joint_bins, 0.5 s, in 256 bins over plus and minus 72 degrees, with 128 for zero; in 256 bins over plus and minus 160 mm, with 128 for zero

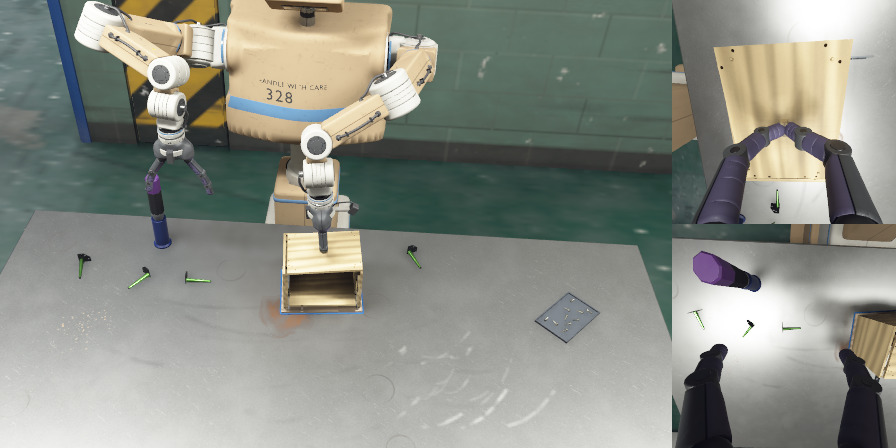R joints 131 39 -122 121 -70 23 77, 343 -283 274, 0 1 -100, 0 100 1, 126, tips 0 -74 146, 0 74 147. L joints 107 -8 -123 75 -64 26 -1, 402 74 166, -6 6 -100, 99 10 -5, 0, tips 0 8 145, 0 -5 145. Torso joints 530. Base. Camera 1726 145 1416, -75 -2 -66, -6 100 3

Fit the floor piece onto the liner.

128 128 128 128 128 128 128 255 128 128 128 128 128 128 128 126 128 125 128 129 128 0 128 128 128 128 128 128 128 128 128 128
